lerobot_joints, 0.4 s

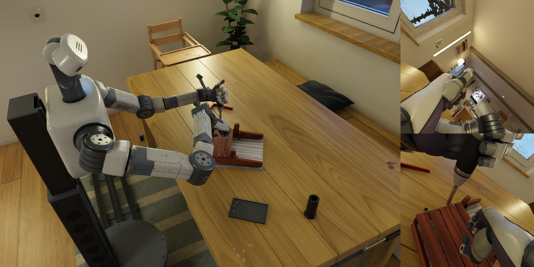R joints 65 16 -78 87 36 -75 73, 606 26 92, -5 12 -99, 100 0 -5, 6, tips 18 32 106, 18 62 108, 7 44 74, -10 40 66, -21 39 60. L joints 45 14 -21 51 138 -78 -10, 622 70 287, -52 -82 24, -84 44 -32, 0, tips 69 -93 80, 22 -49 86, 5 -43 81, -11 -41 78, -29 -44 74. Torso joints 680. Base. Camera 132 -1002 1037, 27 73 -63, 92 -40 -7
{"right_j1.pos": 64.7, "right_j2.pos": 16.1, "right_j3.pos": -78.1, "right_j4.pos": 86.8, "right_j5.pos": 35.6, "right_j6.pos": -75.1, "right_j7.pos": 73.3, "right_grip.pos": 7, "right_thumb_x.pos": 17.7, "right_thumb_y.pos": 31.6, "right_thumb_z.pos": 106.4, "right_index_x.pos": 17.8, "right_index_y.pos": 62.3, "right_index_z.pos": 108.0, "right_middle_x.pos": 6.6, "right_middle_y.pos": 43.7, "right_middle_z.pos": 74.0, "right_ring_x.pos": -9.8, "right_ring_y.pos": 39.9, "right_ring_z.pos": 65.7, "right_little_x.pos": -21.4, "right_little_y.pos": 38.6, "right_little_z.pos": 59.9, "left_j1.pos": 45.4, "left_j2.pos": 13.9, "left_j3.pos": -21.4, "left_j4.pos": 50.7, "left_j5.pos": 137.7, "left_j6.pos": -77.9, "left_j7.pos": -10.2, "left_grip.pos": 0, "left_thumb_x.pos": 68.6, "left_thumb_y.pos": -93.3, "left_thumb_z.pos": 79.8, "left_index_x.pos": 21.8, "left_index_y.pos": -49.1, "left_index_z.pos": 86.2, "left_middle_x.pos": 4.8, "left_middle_y.pos": -43.1, "left_middle_z.pos": 81.2, "left_ring_x.pos": -11.1, "left_ring_y.pos": -40.9, "left_ring_z.pos": 77.9, "left_little_x.pos": -28.8, "left_little_y.pos": -44.4, "left_little_z.pos": 73.8, "t1.pos": 680.1, "forward.pos": 0.0, "left.pos": 0.0, "turn_left.pos": 0.0}

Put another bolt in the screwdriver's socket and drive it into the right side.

{"right_j1.pos": 65.2, "right_j2.pos": 10.7, "right_j3.pos": -82.8, "right_j4.pos": 81.0, "right_j5.pos": 29.7, "right_j6.pos": -77.5, "right_j7.pos": 76.6, "right_grip.pos": 7, "right_thumb_x.pos": 18.3, "right_thumb_y.pos": 31.7, "right_thumb_z.pos": 106.7, "right_index_x.pos": 17.4, "right_index_y.pos": 62.2, "right_index_z.pos": 108.0, "right_middle_x.pos": 6.5, "right_middle_y.pos": 43.8, "right_middle_z.pos": 73.7, "right_ring_x.pos": -9.9, "right_ring_y.pos": 40.0, "right_ring_z.pos": 65.5, "right_little_x.pos": -21.2, "right_little_y.pos": 39.1, "right_little_z.pos": 59.5, "left_j1.pos": 45.4, "left_j2.pos": 14.0, "left_j3.pos": -21.5, "left_j4.pos": 50.9, "left_j5.pos": 137.6, "left_j6.pos": -77.8, "left_j7.pos": -10.2, "left_grip.pos": 0, "left_thumb_x.pos": 64.7, "left_thumb_y.pos": -95.4, "left_thumb_z.pos": 80.1, "left_index_x.pos": 21.8, "left_index_y.pos": -48.4, "left_index_z.pos": 83.3, "left_middle_x.pos": 4.9, "left_middle_y.pos": -43.2, "left_middle_z.pos": 76.4, "left_ring_x.pos": -11.1, "left_ring_y.pos": -40.8, "left_ring_z.pos": 74.3, "left_little_x.pos": -28.8, "left_little_y.pos": -44.1, "left_little_z.pos": 72.3, "t1.pos": 680.7, "forward.pos": 0.0, "left.pos": 0.1, "turn_left.pos": 0.0}
